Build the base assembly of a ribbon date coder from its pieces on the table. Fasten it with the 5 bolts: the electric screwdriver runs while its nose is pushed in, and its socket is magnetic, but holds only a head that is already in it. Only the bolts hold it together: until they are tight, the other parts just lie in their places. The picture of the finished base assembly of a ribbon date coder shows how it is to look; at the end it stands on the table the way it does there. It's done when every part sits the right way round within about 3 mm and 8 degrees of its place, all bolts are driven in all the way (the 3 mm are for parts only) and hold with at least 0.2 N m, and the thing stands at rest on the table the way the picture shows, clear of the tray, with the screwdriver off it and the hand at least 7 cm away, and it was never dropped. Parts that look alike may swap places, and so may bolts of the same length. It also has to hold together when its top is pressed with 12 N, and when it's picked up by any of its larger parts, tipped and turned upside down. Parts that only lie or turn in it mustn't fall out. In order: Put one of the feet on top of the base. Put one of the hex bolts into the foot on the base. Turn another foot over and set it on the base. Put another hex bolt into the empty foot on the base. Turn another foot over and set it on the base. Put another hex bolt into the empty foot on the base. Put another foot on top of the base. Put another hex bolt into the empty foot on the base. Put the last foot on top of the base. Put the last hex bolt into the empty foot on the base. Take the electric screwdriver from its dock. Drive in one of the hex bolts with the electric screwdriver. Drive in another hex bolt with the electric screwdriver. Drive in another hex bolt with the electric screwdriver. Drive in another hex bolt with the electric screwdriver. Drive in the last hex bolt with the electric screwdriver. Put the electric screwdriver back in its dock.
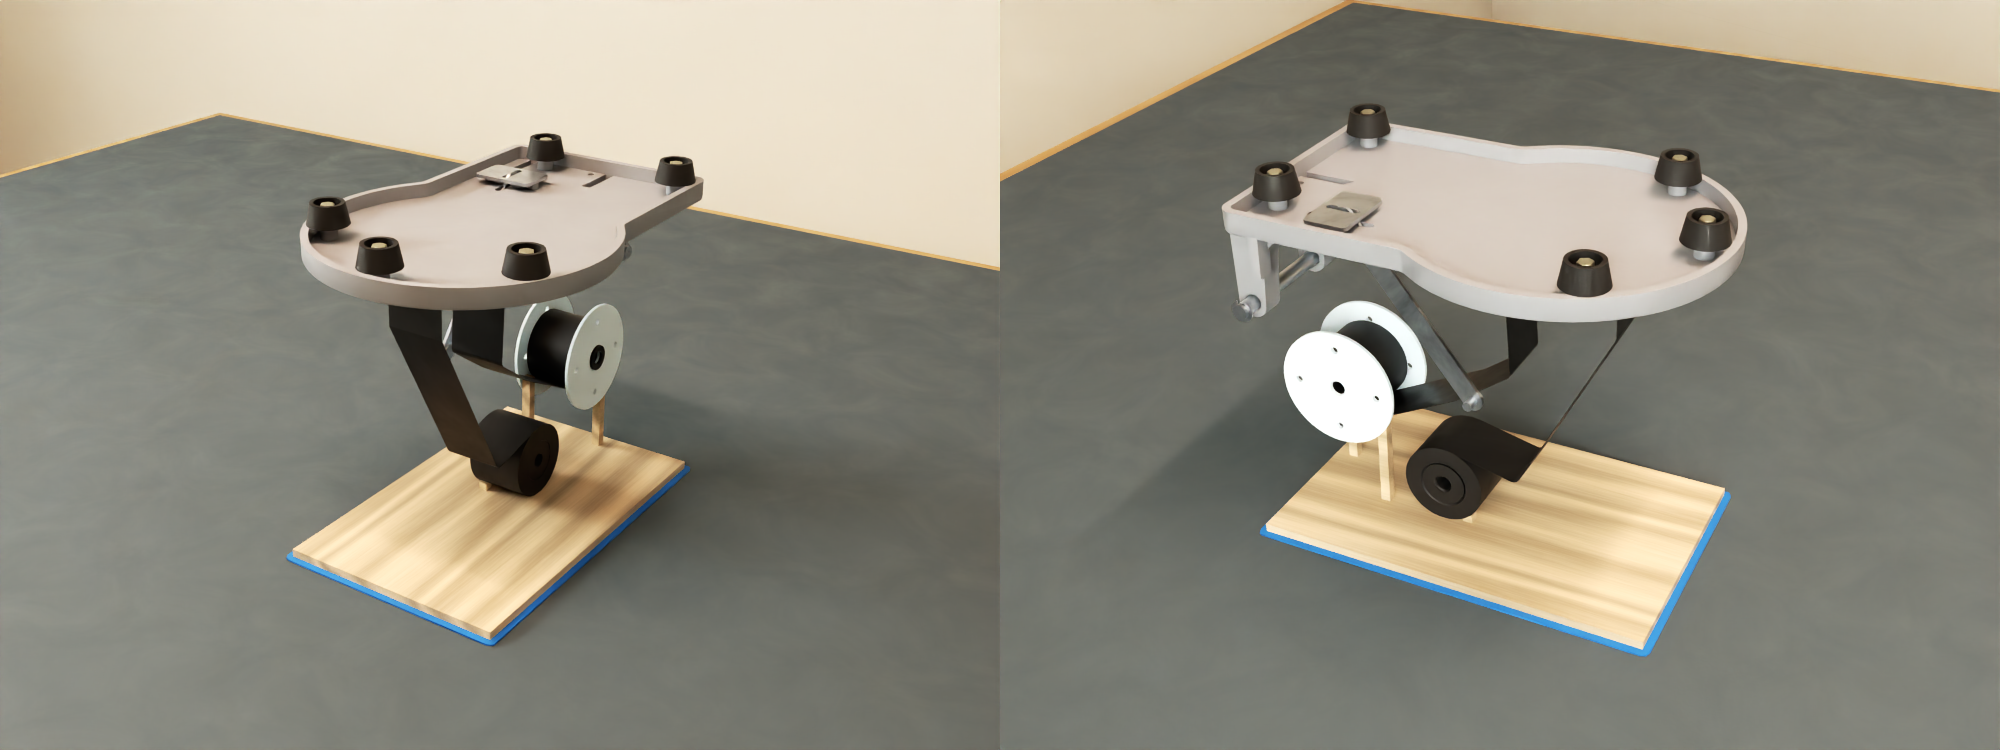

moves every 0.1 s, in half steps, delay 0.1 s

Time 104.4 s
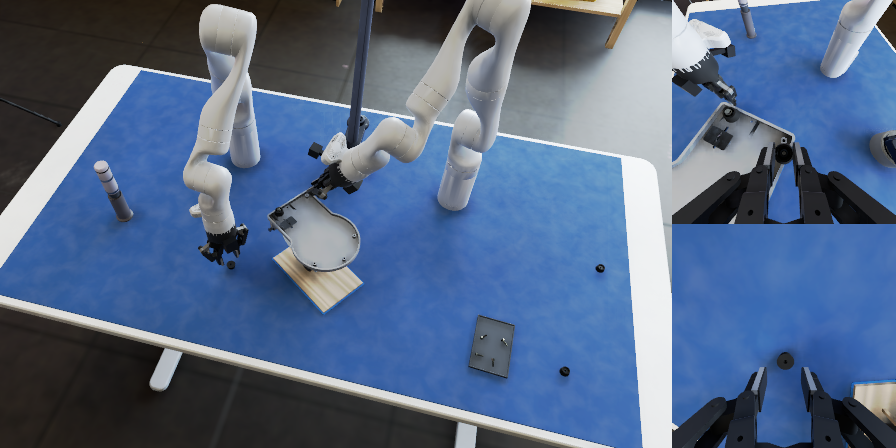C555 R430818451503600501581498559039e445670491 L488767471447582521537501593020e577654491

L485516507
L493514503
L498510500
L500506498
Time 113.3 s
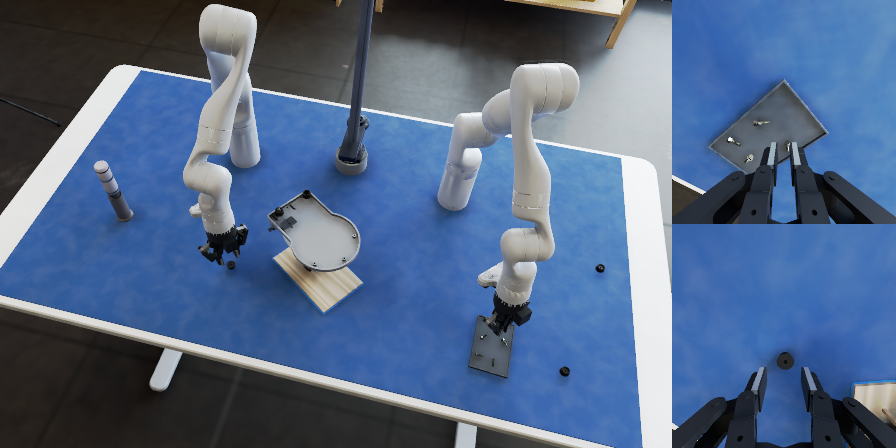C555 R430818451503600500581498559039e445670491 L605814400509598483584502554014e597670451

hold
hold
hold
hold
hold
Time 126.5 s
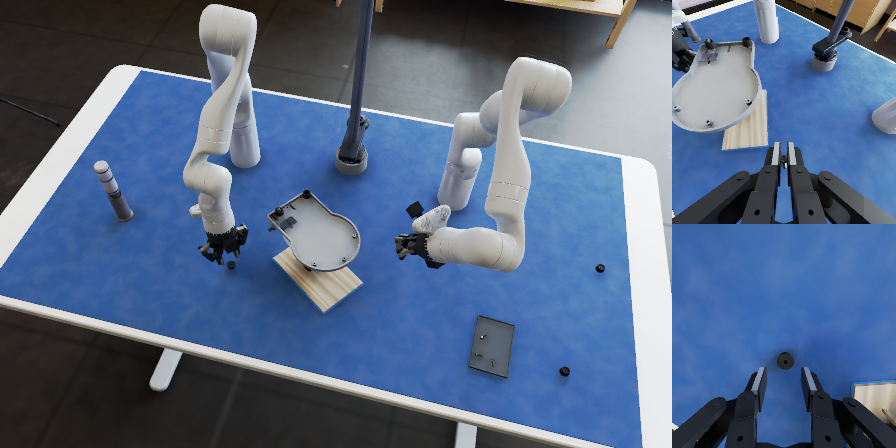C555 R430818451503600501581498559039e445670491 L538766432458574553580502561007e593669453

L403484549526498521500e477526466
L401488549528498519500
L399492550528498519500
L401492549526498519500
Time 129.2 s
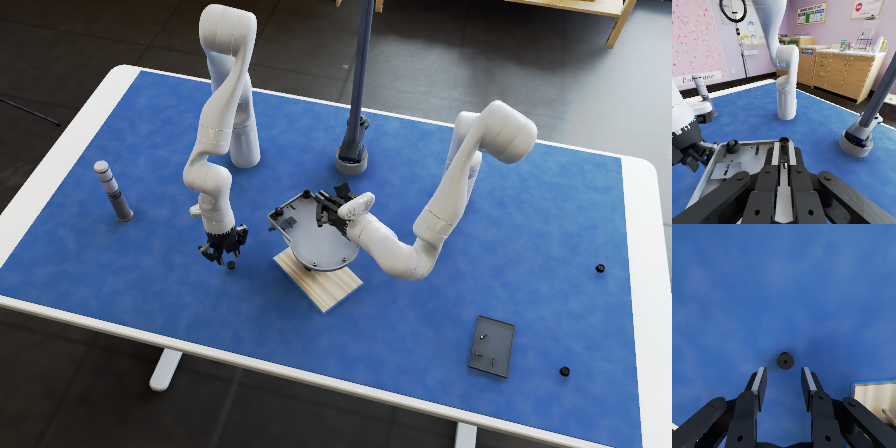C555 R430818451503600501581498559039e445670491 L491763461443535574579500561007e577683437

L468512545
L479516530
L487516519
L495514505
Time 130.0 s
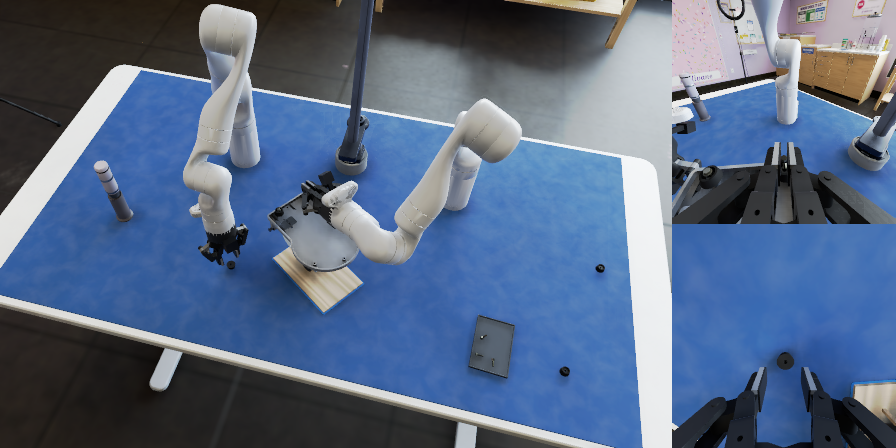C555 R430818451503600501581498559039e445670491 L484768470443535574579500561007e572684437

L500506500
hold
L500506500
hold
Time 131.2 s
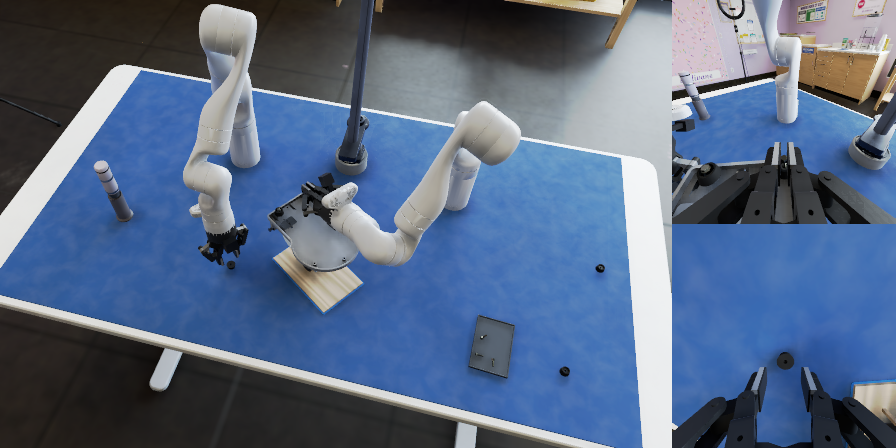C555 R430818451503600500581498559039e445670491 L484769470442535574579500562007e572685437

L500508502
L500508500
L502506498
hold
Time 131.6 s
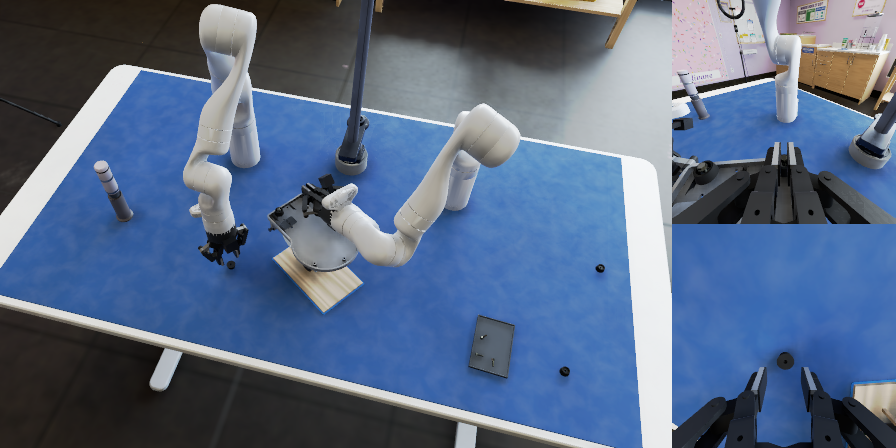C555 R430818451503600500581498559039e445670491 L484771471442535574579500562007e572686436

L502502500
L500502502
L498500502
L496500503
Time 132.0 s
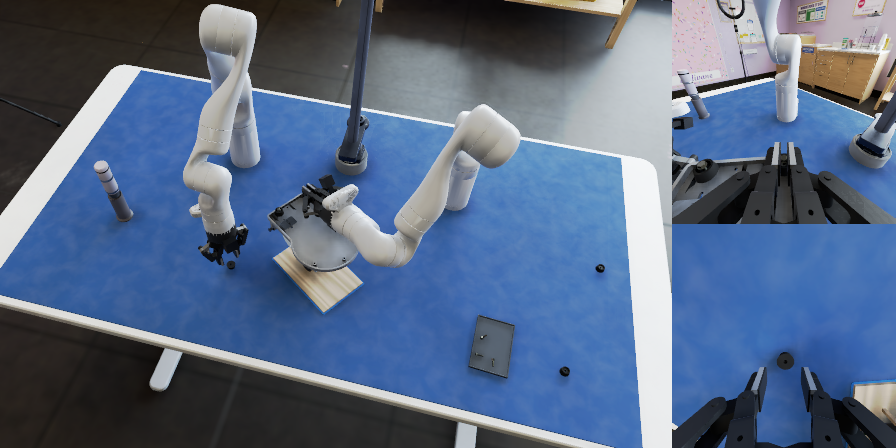C555 R430818451503600500581498559039e445670491 L484771470442535574579500562007e572686436

hold
L496500501
hold
L498500498
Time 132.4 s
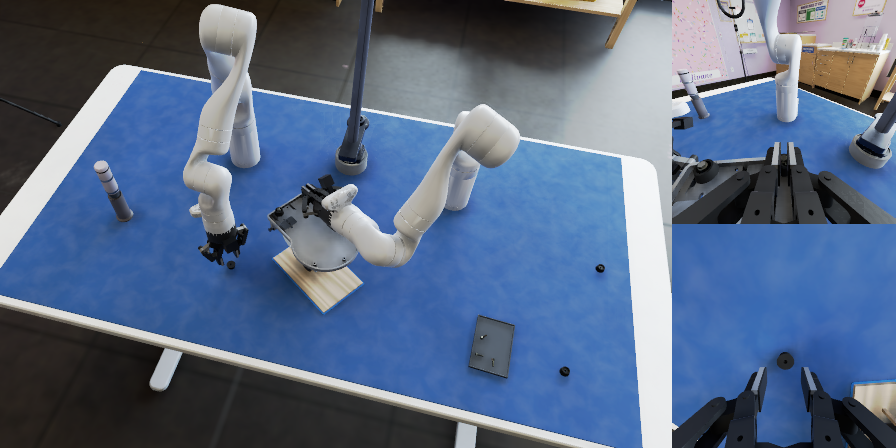C555 R430818451503600501581498559039e445670491 L484771470443536574579500562007e572686436

L500500498
L502502498
L502502500
L500502502
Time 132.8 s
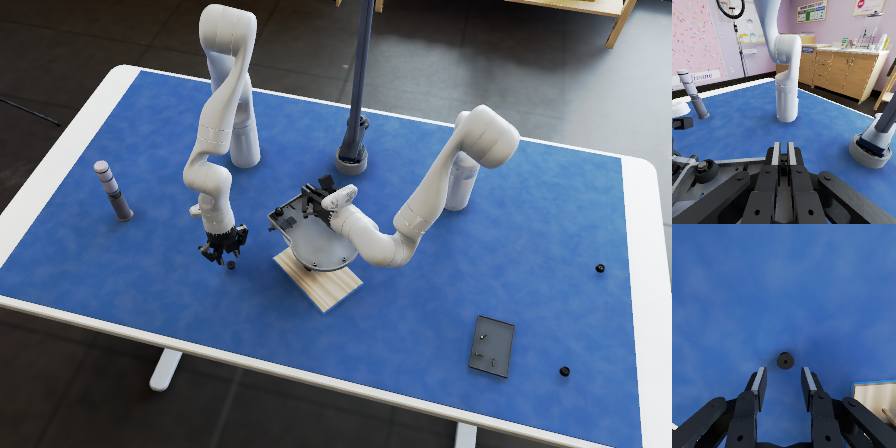C555 R430818451503600500581498559039e445670491 L484771470443535574579500561007e572686435

hold
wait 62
R500504500
R502510500
R502518500
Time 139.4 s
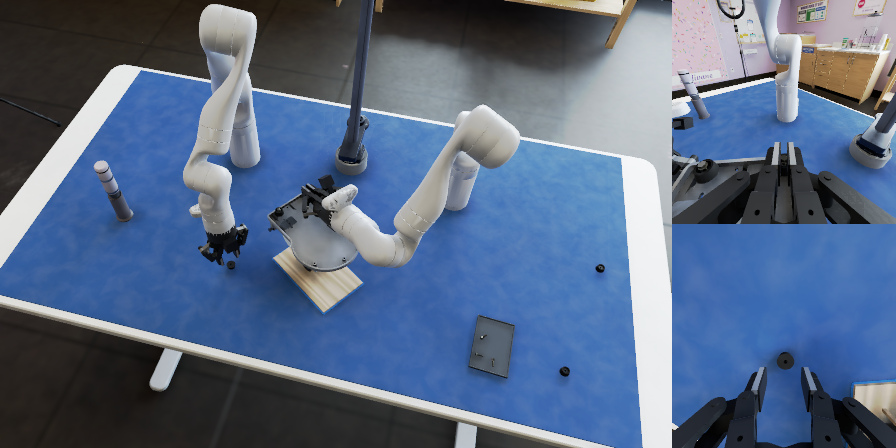C555 R430818451503600500581498559039e445670491 L484771470442535574579500562007e572686436

R500524500
R500526502
R500526502
R500520500
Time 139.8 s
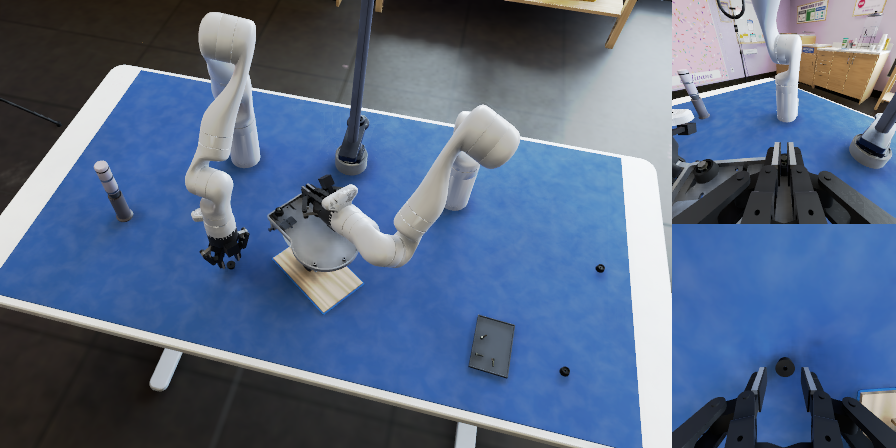C555 R430823451503600501581497559039e445672488 L484771470442535574579500562007e572686436

R500512500500500500500
R500506500
hold
hold
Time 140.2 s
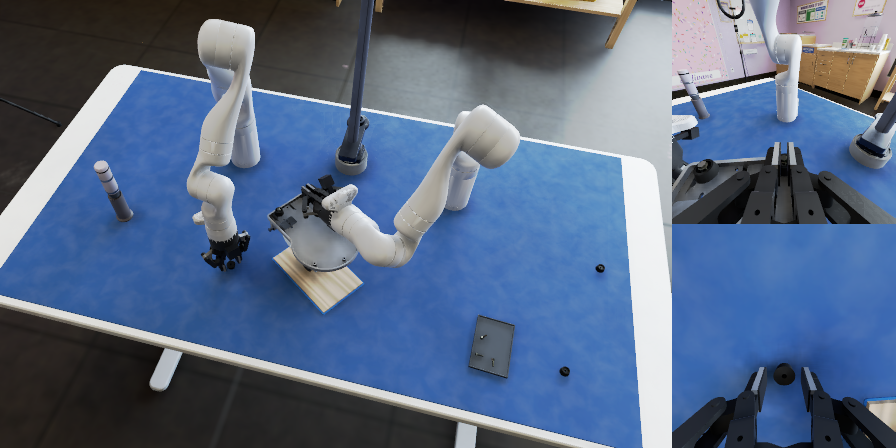C555 R430826451503600501580497559039e445674485 L484771470442535574579500562007e572686436

R500500500500500500462
hold
hold
hold
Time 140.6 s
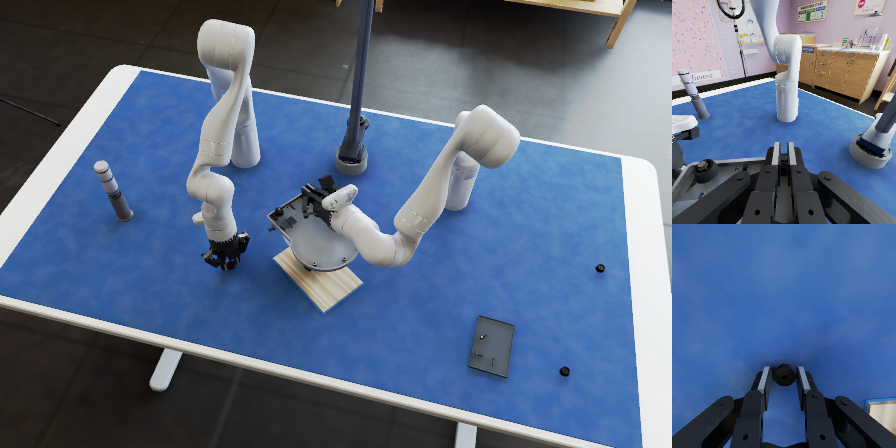C555 R430826451503600501581497559023e445674485 L484771470442535574579500562007e572686436

hold
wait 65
L500500500500500500509
hold
hold
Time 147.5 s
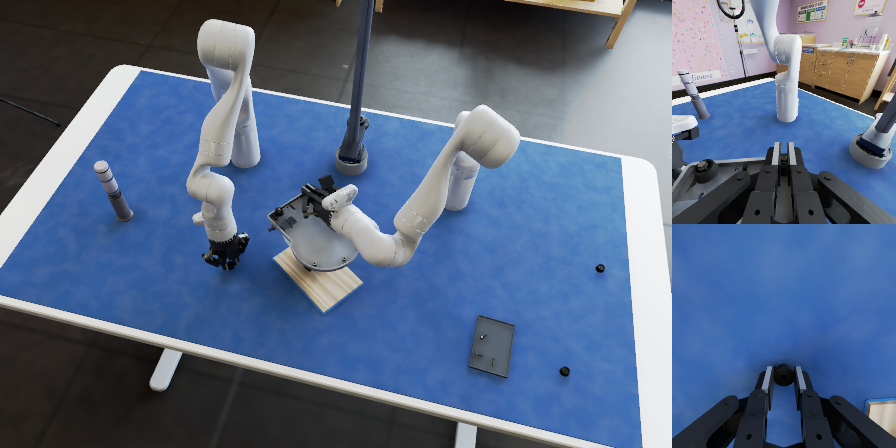C555 R430826451503600501581497559022e445674485 L484771470442535574579500562008e572686436

hold
R500498500
R502490500 L498494500
R500478498 L500484498502498498500
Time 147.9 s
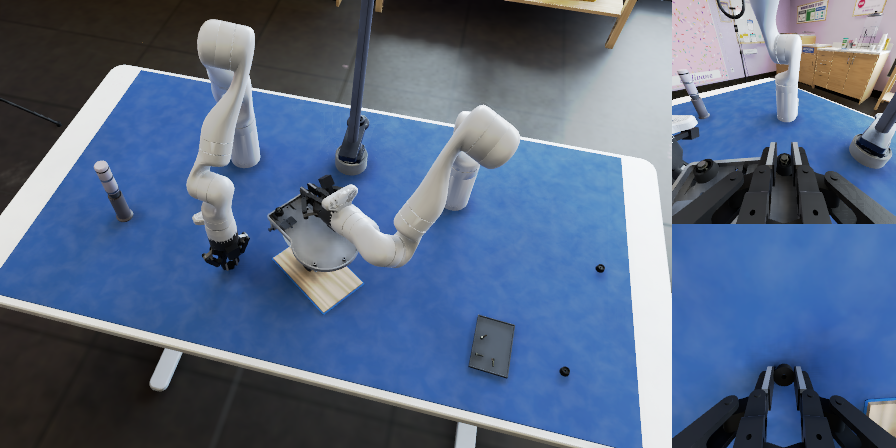C555 R430826451503600501581497559022e445674486 L484771470442535574579500562016e572686436

R497460493 L500474490503492493500
R493442485 L502466477506484487523
R491424475 L505460462510474478500
R490414469e505476538 L507456450515466473500
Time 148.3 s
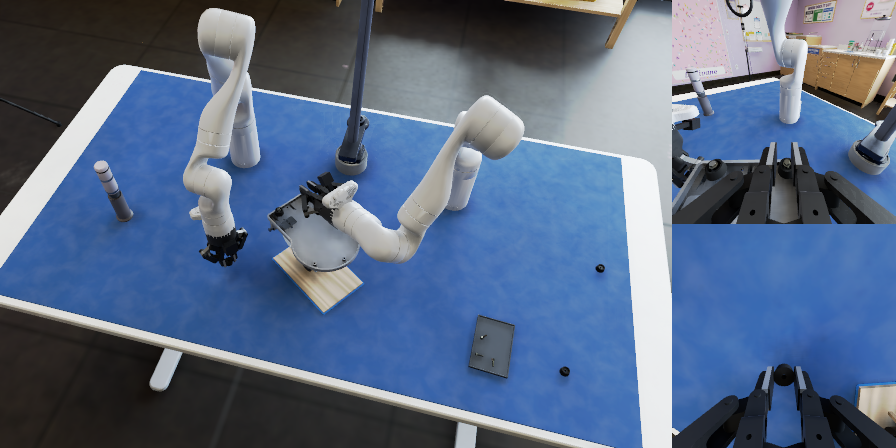C555 R429818450503600500580498559022e445670491 L484766468440537571575494566017e574682439

R490408459 L508456437521458472500
R493410454500498498500 L507460429525452471500
R497410452496498491500 L506464424530450474500
R502410449491496483500 L506466424532450478500
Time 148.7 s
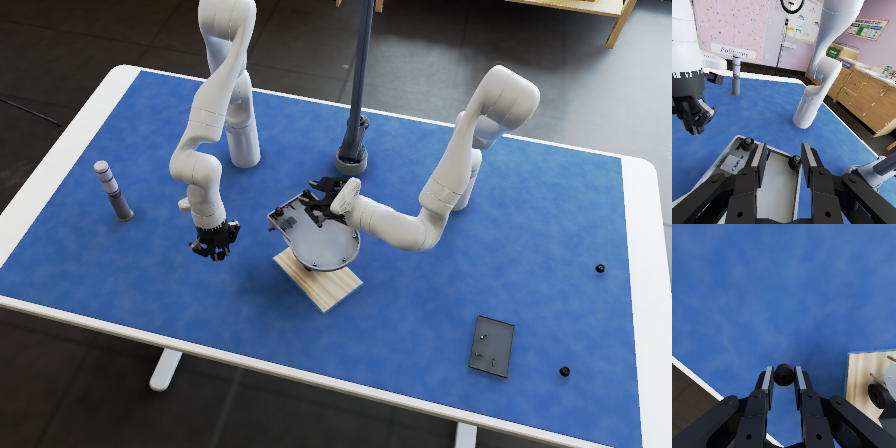C555 R428797440504600499580497560022e443664500 L486756453427541555544466583039e581670452

R510410443483492473500 L509470419535450481500
R515412442475490464500 L509472421536450487500
R519418441469490457500e439486522 L509480421537452493500
R527424440467488453500 L508482425538456497500
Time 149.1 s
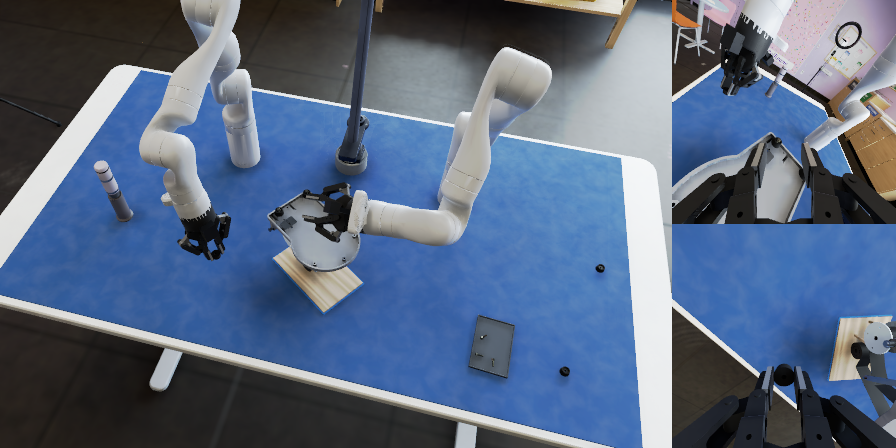C555 R430780430521597489576491564022e434661504 L488751439417540539511443582039e585667456

R535430440465488454500 L508486425541458500500e509504494
R544434441465488456500 L506488426542460504500
R553442445466490458500 L508492423542464506500
R557452446464492458500 L509494427543466510500
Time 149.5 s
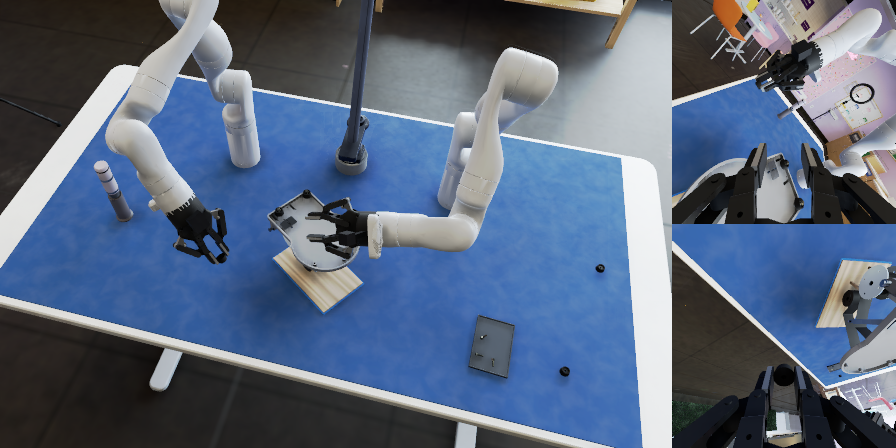C555 R439765417551581471566485574022e424660506 L491749423407531522488422561039e587667455

R560458452464494460500 L507496431541470513500
R562468460467494464500 L506494438537474513500
R563476466469496465500 L505496442536476516500
R562482474471496467500 L506496448534480516500
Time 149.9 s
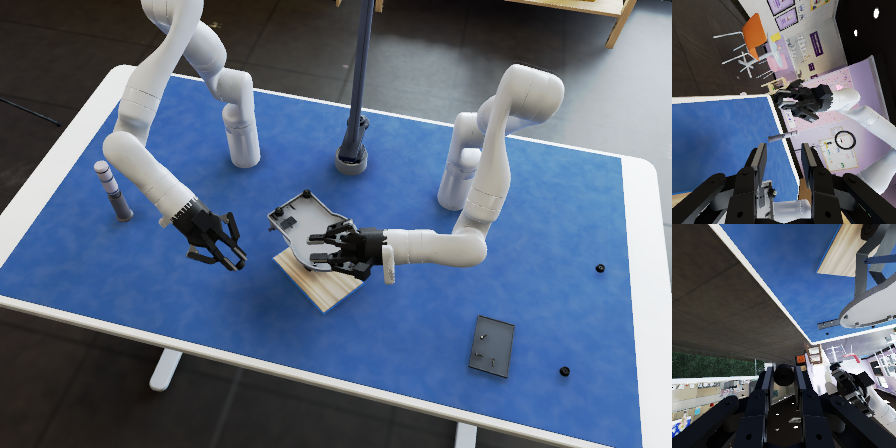C555 R454754405574552457557488582022e414664501 L493748408402517507485405528039e591673447

R560488485472498469500 L506500456527484513500
R559490491472498473500 L503496463523488512500
R558492495474498472500 L502498469521490512500
R559492501474498472500e493532452 L505500473516492509500
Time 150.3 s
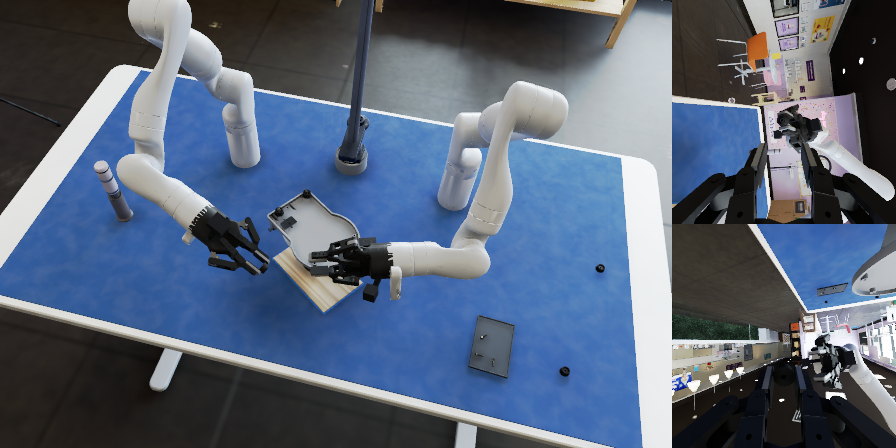C555 R466751401582529451553493584022e411667496 L494748400400508500492401509039e592676443

R556496508475500474500e512534447 L503498481512494508500
R551498511479500477500 L502498487507496505500
R536502509484502483500 L501500494505498503500
R522502508490500490500
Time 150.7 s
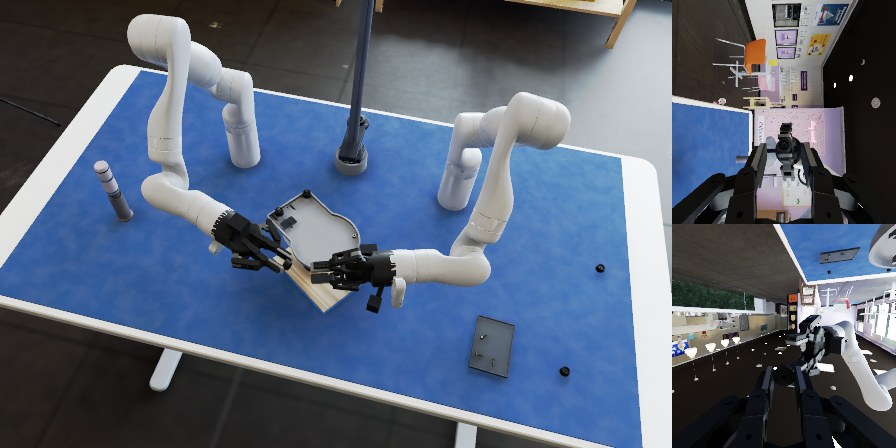C555 R479749402586506449551498586022e411674487 L494748396400503495497400499039e593679440

hold
R502500502500500498500
R500500500
hold
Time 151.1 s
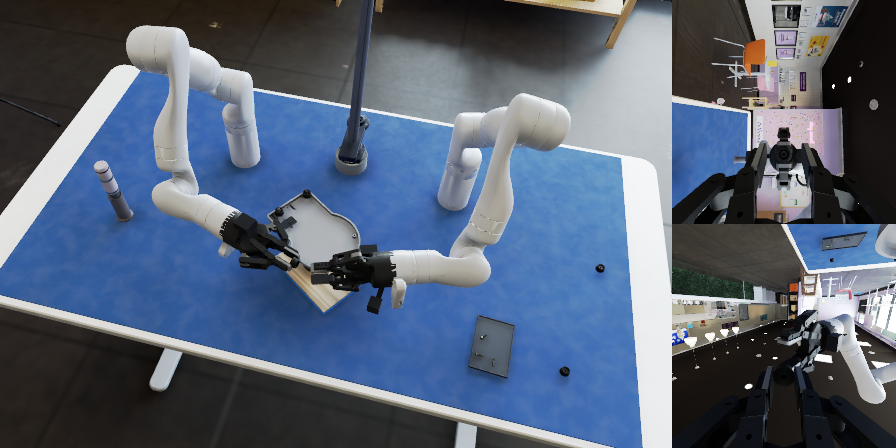C555 R482749403586499448552499586022e411677483 L494748396400502495498400498039e593680440

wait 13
L496500503
L491500504
L483500507
L479500508
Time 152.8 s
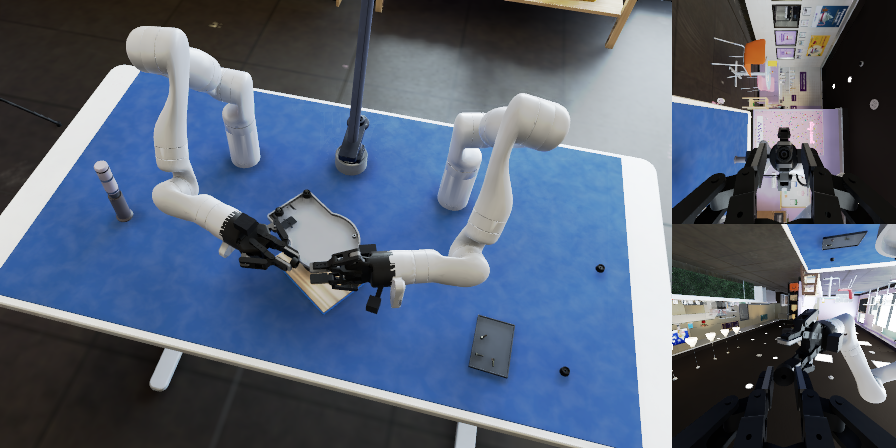C555 R481749403586499448552499586022e411677483 L493748396400502495498400499039e592680440

L476500511
L474500513
L476500513
L483500509
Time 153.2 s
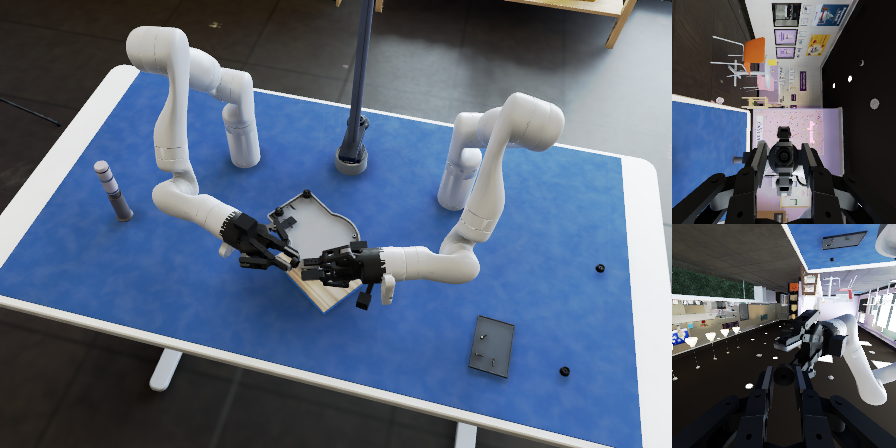C555 R481749403586499448552499586022e411677483 L488748399400502496498400499039e590679440

L489500508
L493500505
hold
hold
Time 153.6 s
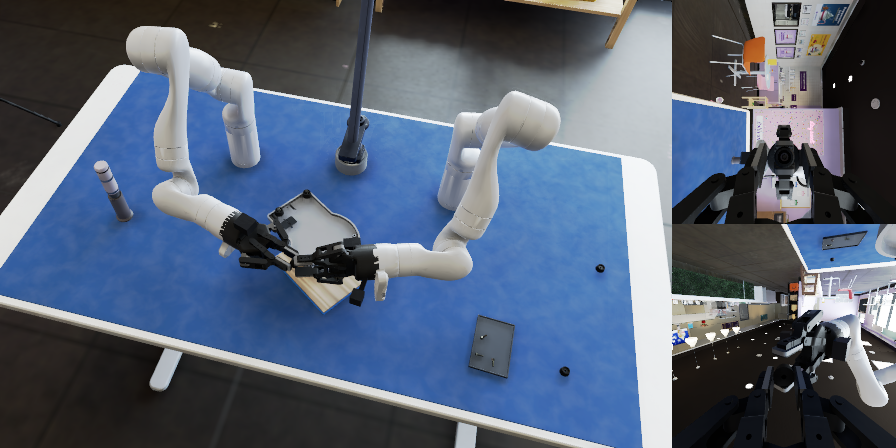C555 R481749403586499448552499586022e411677483 L486748400400502495498400498039e589679440

L500500500500500500461
hold
hold
hold
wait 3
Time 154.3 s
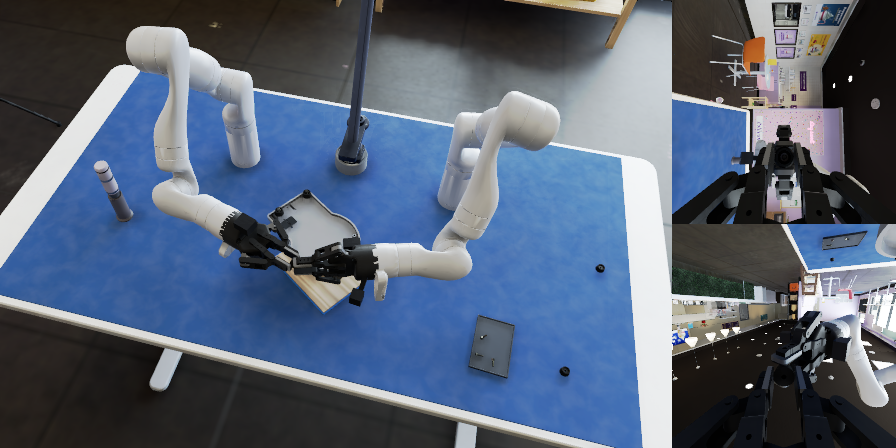C555 R481749403586500448552499586022e411677483 L486748400400502495498400499021e589679440

hold
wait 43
R500500500500500500516
hold
hold
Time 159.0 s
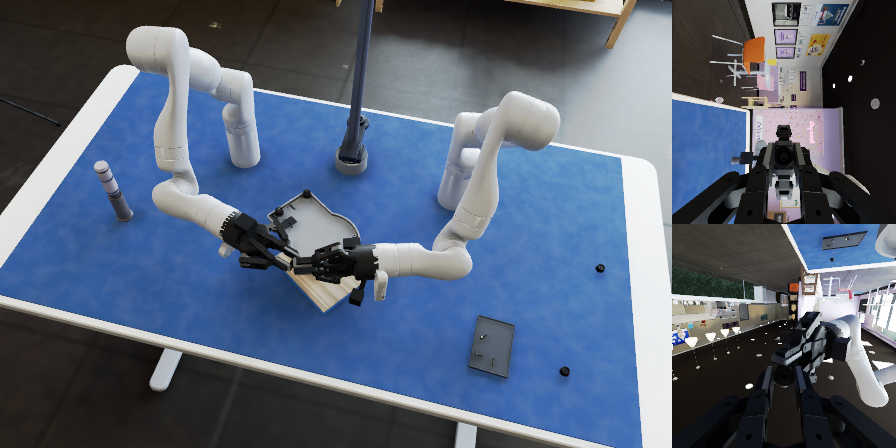C555 R481749403586499448552499586023e411677483 L486748400400502495498400498021e589679440

hold
R494500503 L502498500
R485500509 L504498499
R469500518 L509500494
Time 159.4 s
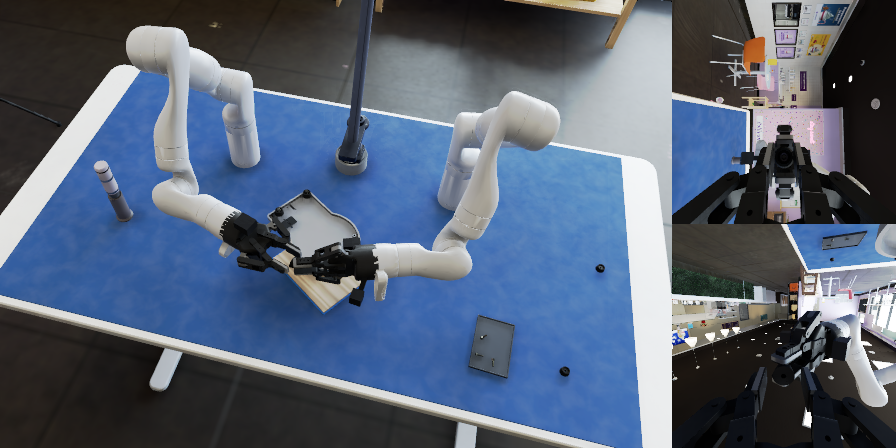C555 R481749403586499448552499586039e410676484 L486748400400502495498400498021e589679440

R453500529 L513502491
R441490534506500499500 L517502493495500497500
R438478536517500495500 L518500501488500492500
R449466532525502491520 L520500506483500485500
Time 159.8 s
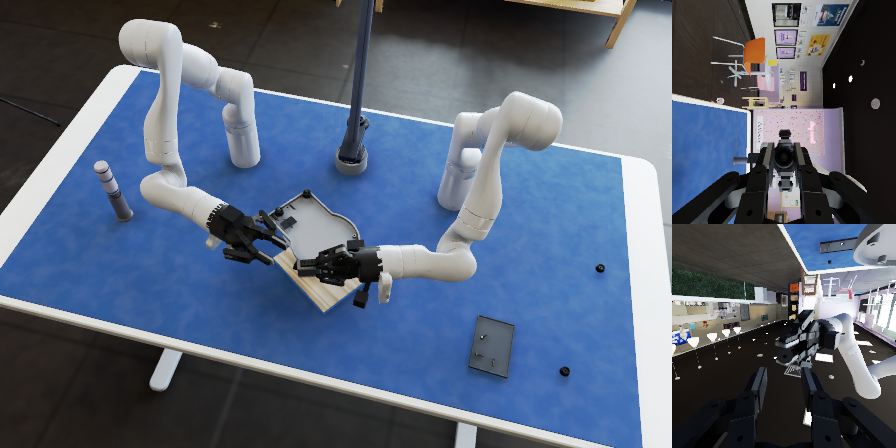C555 R470747410585500448552496585039e405673490 L489748399400503495497400501021e590678441

R464462525528504489500e493462560 L515502513478500482500
R477458521530504488500e494462566 L512504518476500482500
R479458518532504488500e493464569 L508504521476500480500
R481462516530504488500 L510506520476502478500
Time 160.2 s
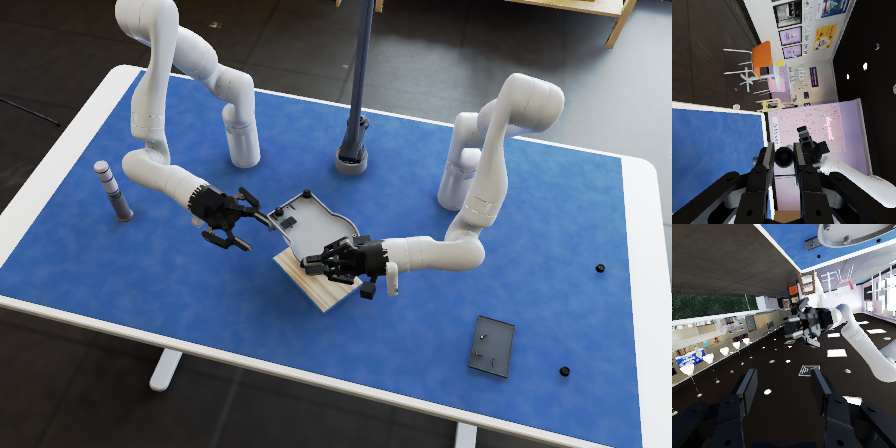C555 R464740415584504446553477581059e404667500 L492748401401513494486402515021e590673447

R478466514531506490500e507472556 L507504525476504478500
R477468517531506490500 L507506525476504480500
R475466517530506488500 L506506523476504480500
R475470519530506488500 L508510523476506478500
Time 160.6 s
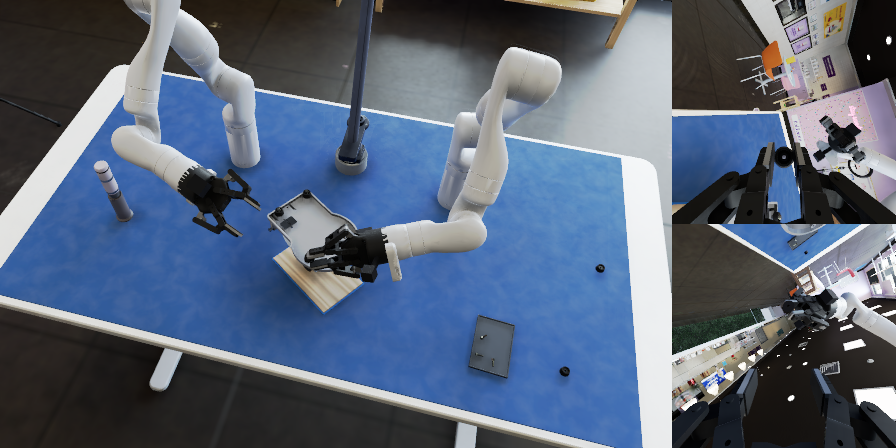C555 R459732419582510444553455571059e405660513 L494749406404527492472410533021e588666457

R474472521530508488500 L509510525473508477500
R470472522530510488500 L509510527473508477500
R470474522532510486500 L509512527475508476500
R468476524532510486500 L509514525475508476500
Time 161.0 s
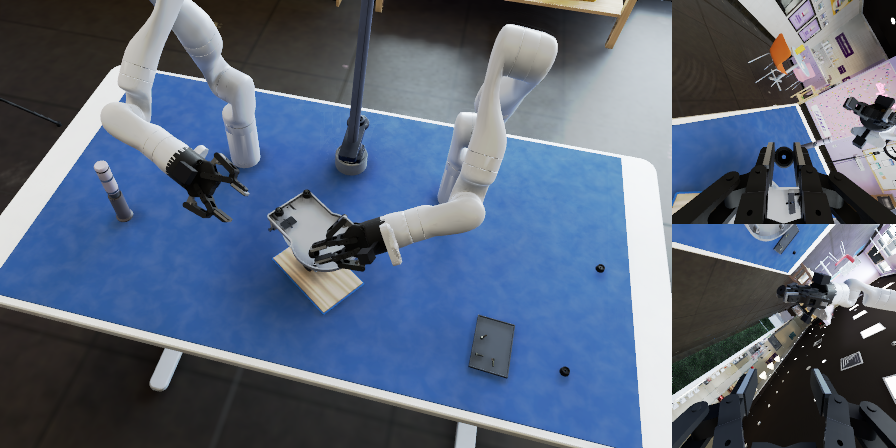C555 R453726423580515442552435555059e409656523 L496750411409540490461423551021e587661467

R462480527532510486500 L510516522473510477500
R463480529532510486500 L508516523473512477500
R461482528534512485500 L507520525475514474500
R459482528534514483500 L506522523474514472500
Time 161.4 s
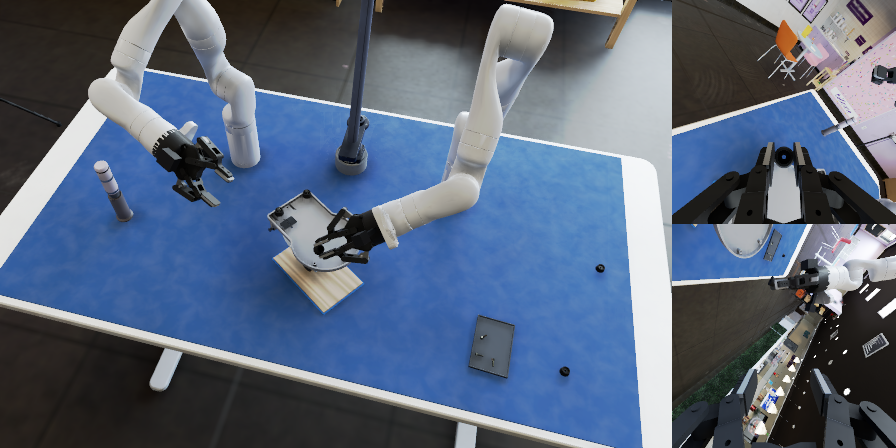C555 R445720430577521440547417531059e414653533 L497753416417554488453445569021e586656479

R455484531534514483500 L506524523474516472500
R453486533535516483500 L508526523474518472500
R452488536537518483500 L508528521474518470500
R452490538537518481500 L507528517472520471500
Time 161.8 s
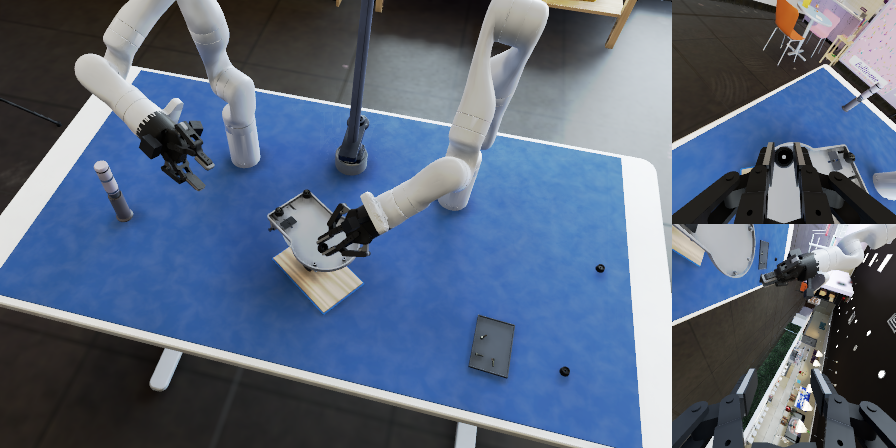C555 R437716436574527438539408506059e417652538 L499757420426566486454466582021e585655484

R451492540537520481500 L507528515474520472500
R451496540537520481500 L506528511479520474500
R446496539537522479500 L504524509483518475500
R447502541538524476500 L503520506488512480500
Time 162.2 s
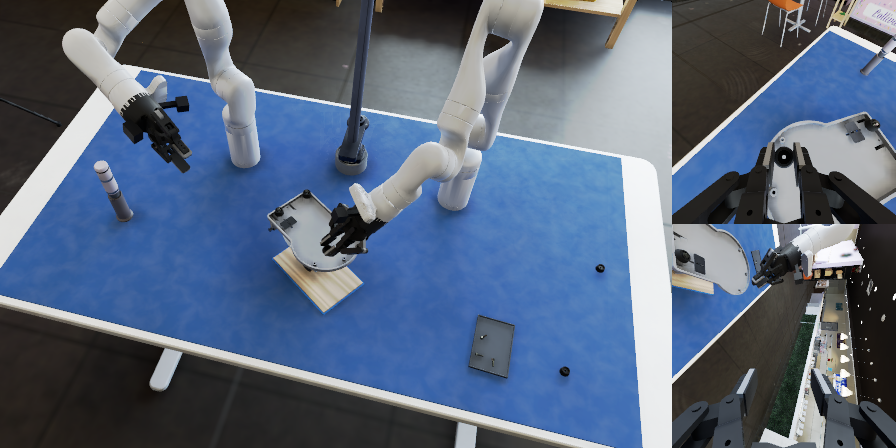C555 R426714443568534435524406476059e420651543 L499763424438577483462490592021e583654488

R443504541540528476500 L503516504491508487500
R441506544540530476500 L502508500495506493500
R438506546540530476500
R436508549540532474500
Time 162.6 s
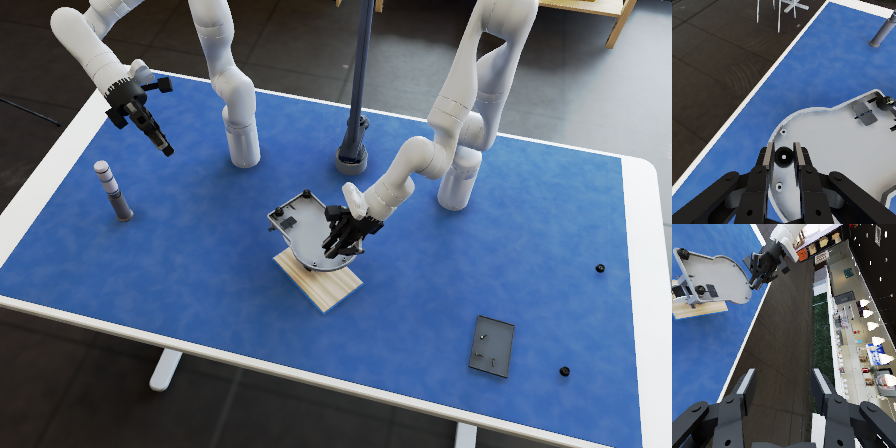C555 R414714451561541433499415447059e422651545 L500766424445582481469501595021e581654488

R434512549539536472500
R432516552539538470500
R428522552539540470500
R428528552539542468500
